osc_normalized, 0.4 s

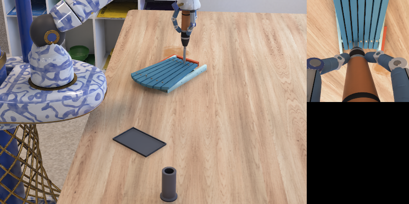R 493 417 182, -7 -1 -100, -43 90 2, 29, tips 0 -24 146, 21 10 146, -16 11 145. Base. Camera 501 -1493 903, -6 87 -48, 100 7 0

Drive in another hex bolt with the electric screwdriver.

[0.003, -0.004, -0.020, 0.000, 0.000, 0.000, 0.81, 0.000, 0.000, 0.000, 0.000, 0.000, 0.000, 0.000, 0.000, 0.000, 0.000, 0.000, 0.000]
